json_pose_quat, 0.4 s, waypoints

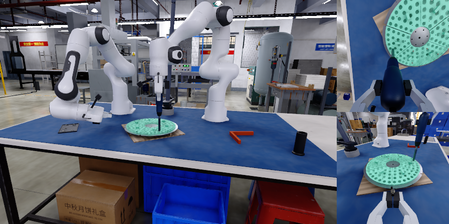R 494 -209 104, -46 87 -17, 88 47 0, 2. L 483 67 214, 0 1 -100, -97 -25 0, 36. Camera 1406 326 380, -95 -21 -24, -22 97 1
{"right": {"position": [0.494, -0.209, 0.104], "rotation": [0.553, -0.396, -0.654, -0.332], "gripper": 0.002}, "left": {"position": [0.483, 0.067, 0.214], "rotation": [0.003, -0.791, 0.612, 0.003], "gripper": 0.036}}

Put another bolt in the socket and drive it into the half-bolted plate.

{"right": {"position": [0.493, -0.209, 0.104], "gripper": 0.000}, "left": {"position": [0.482, 0.067, 0.210], "rotation": [0.004, -0.791, 0.612, 0.002], "gripper": 0.027}}
